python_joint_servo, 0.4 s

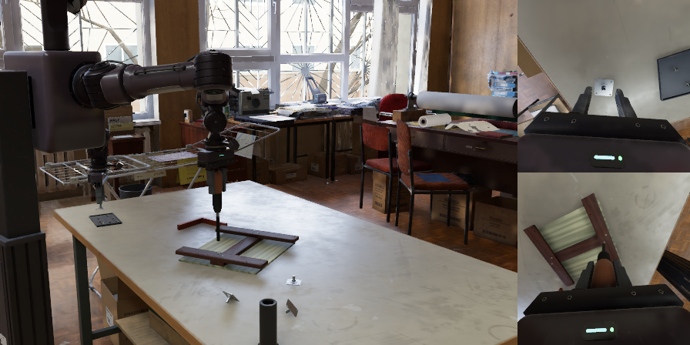R joints 108 64 -119 120 -75 0 52, 398 -278 239, 1 -1 -100, -100 -4 -1, 34. L joints 71 56 -116 49 -49 18 -129, 462 557 39, 0 0 -100, -65 -76 0, 44. Torso joints 820. Base. Camera -688 -1566 651, 68 70 -21, 71 -70 0
right.servo_j([1.890, 1.119, -2.082, 2.097, -1.310, -0.007, 0.907])
right.gripper.move(0.034)
left.servo_j([1.234, 0.983, -2.033, 0.853, -0.855, 0.306, -2.248])
left.gripper.move(0.044)
torso.move(0.820)
base.move(0.000, 0.000, 0.000)

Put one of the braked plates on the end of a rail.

right.servo_j([1.892, 1.120, -2.081, 2.099, -1.312, -0.006, 0.908])
right.gripper.move(0.000)
left.servo_j([1.186, 0.939, -2.034, 0.782, -0.820, 0.336, -2.245])
